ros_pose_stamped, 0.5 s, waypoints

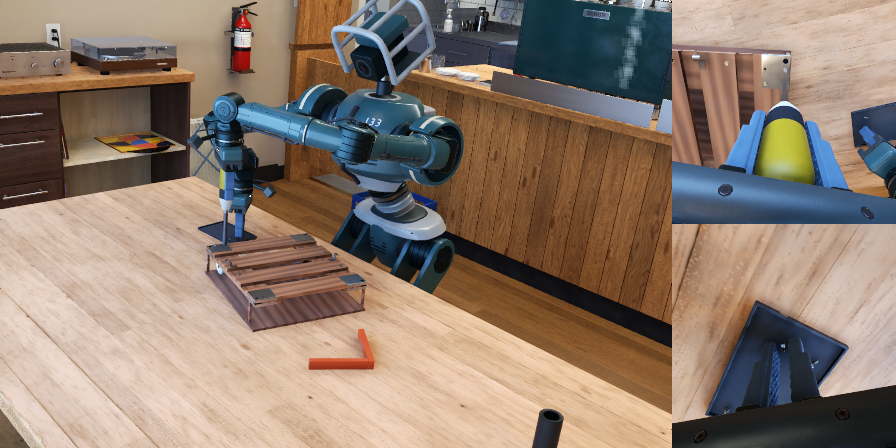R 358 -182 21, 1 0 -100, 72 69 1, 11. L 518 -22 213, 0 0 -100, -41 -91 0, 35. Base. Camera 1506 1363 803, -65 -66 -36, -73 68 8
right_pose: {position: {x: 0.3584, y: -0.1825, z: 0.0213}, orientation: {x: 0.393, y: 0.920, z: 0.001, w: 0.003}}
right_gripper: {position: 0.0112}
left_pose: {position: {x: 0.5184, y: -0.0223, z: 0.2135}, orientation: {x: -0.977, y: 0.211, z: 0.002, w: 0.001}}
left_gripper: {position: 0.0350}
base: {forward: 0.0000, left: 0.0000, turn_left: 0.000}

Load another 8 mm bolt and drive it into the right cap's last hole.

right_pose: {position: {x: 0.3646, y: -0.1875, z: 0.0489}, orientation: {x: 0.393, y: 0.920, z: 0.001, w: 0.003}}
right_gripper: {position: 0.0085}
left_pose: {position: {x: 0.5185, y: -0.0223, z: 0.2083}, orientation: {x: -0.977, y: 0.212, z: 0.004, w: 0.001}}
left_gripper: {position: 0.0000}
base: {forward: 0.0001, left: 0.0000, turn_left: 0.000}
